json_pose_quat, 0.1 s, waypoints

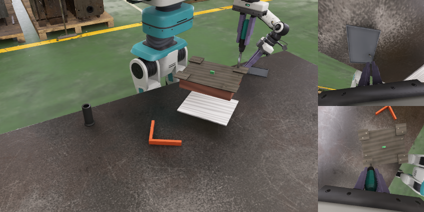R 531 -71 322, 0 -4 -100, -100 1 0, 27. L 434 242 44, -40 -31 -86, 60 -80 1, 8. Base. Camera 1045 -1125 802, -56 58 -59, 72 69 0
{"right": {"position": [0.531, -0.071, 0.322], "rotation": [0.016, 0.704, -0.710, 0.013], "gripper": 0.027}, "left": {"position": [0.434, 0.242, 0.044], "rotation": [0.085, 0.916, 0.306, -0.246], "gripper": 0.008}, "base": [0.000, 0.000, 0.000]}

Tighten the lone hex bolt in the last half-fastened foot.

{"right": {"position": [0.530, -0.072, 0.322], "rotation": [0.019, 0.668, -0.744, 0.012], "gripper": 0.000}, "left": {"position": [0.435, 0.242, 0.043], "rotation": [0.083, 0.918, 0.306, -0.240], "gripper": 0.009}}
